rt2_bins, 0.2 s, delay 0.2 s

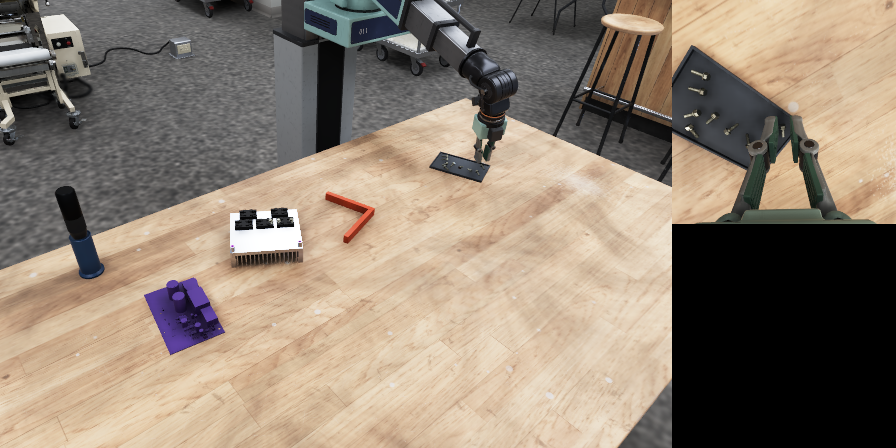R 672 -70 37, -11 22 -97, 45 88 15, 13. Base. Camera 1339 -1187 723, -59 52 -61, 64 77 4

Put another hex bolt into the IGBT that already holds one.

0 128 127 124 128 128 128 219 128 128 128
